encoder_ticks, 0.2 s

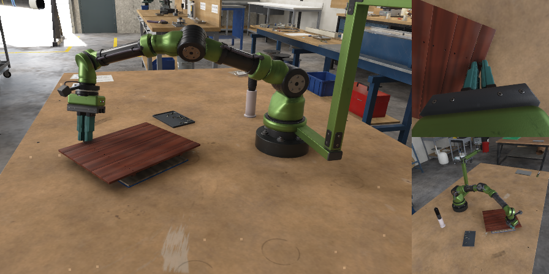R joints -3 66 -38 50 27 89 58, 598 -71 52, 13 25 -96, 90 -44 0, 11. Camera 472 911 459, -22 -89 -40, -97 23 2
2018,2793,1614,2612,2350,3060,2713,11

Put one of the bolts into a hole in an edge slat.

2019,2792,1614,2611,2349,3062,2713,11
